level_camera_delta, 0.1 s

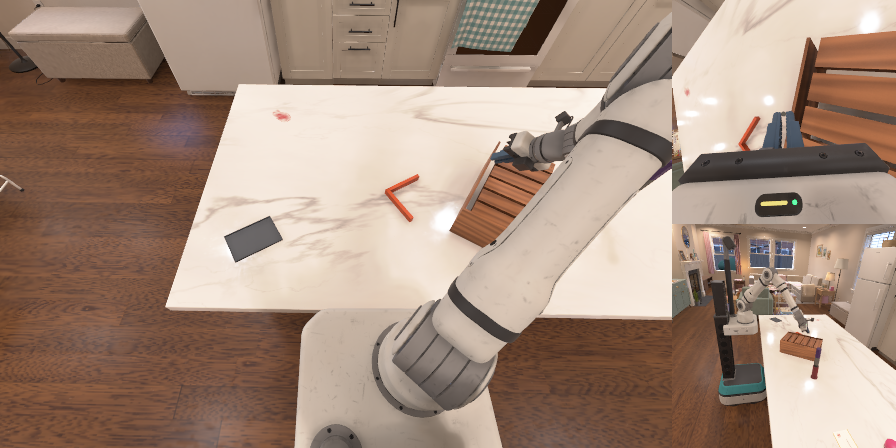R 456 599 596, -29 78 56, 85 48 -23, 6. Base. Head 0 58. Camera 759, 0 85 53, 100 0 0

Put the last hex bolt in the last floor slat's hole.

R537497502502492485494 B500500500
